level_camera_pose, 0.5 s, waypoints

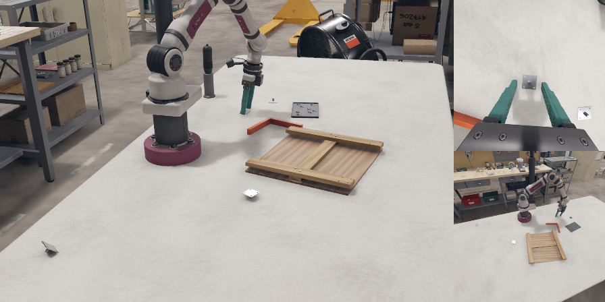R 46 642 1788, -16 98 7, 36 -1 93, 52. Camera 1419, -1 41 91, 100 4 0
R512660697484598507536499593052

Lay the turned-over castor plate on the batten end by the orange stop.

R511655697488599503518499598035
